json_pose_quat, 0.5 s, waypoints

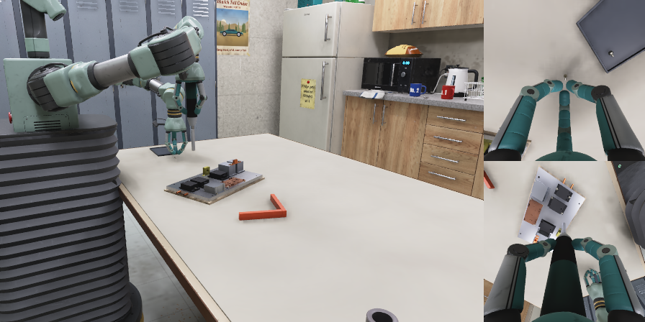R 435 -230 261, 1 0 -100, -40 91 -1, 27, tips 0 -23 146, 18 11 146, -18 10 146. L 502 127 35, 0 0 -100, 19 98 0, 7, tips 0 12 147, 10 -6 147, -10 -6 147. Base. Camera -12 -1334 421, 48 83 -27, 87 -50 1
{"right": {"position": [0.435, -0.230, 0.261], "rotation": [0.007, -0.207, 0.978, -0.002], "gripper": 0.027, "thumb": [0.000, -0.023, 0.146], "index": [0.018, 0.011, 0.146], "middle": [-0.018, 0.010, 0.146]}, "left": {"position": [0.502, 0.127, 0.035], "rotation": [0.002, -0.096, -0.995, -0.001], "gripper": 0.007, "thumb": [0.000, 0.012, 0.147], "index": [0.010, -0.006, 0.147], "middle": [-0.010, -0.006, 0.147]}, "base": [0.000, 0.000, 0.000]}

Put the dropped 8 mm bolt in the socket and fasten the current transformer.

{"right": {"position": [0.435, -0.230, 0.262], "rotation": [0.004, -0.207, 0.978, -0.005], "gripper": 0.012, "thumb": [-0.001, 0.008, 0.128], "index": [-0.015, -0.012, 0.119], "middle": [0.016, -0.015, 0.114]}, "left": {"position": [0.503, 0.129, 0.015], "gripper": 0.008, "middle": [-0.011, -0.006, 0.147]}}
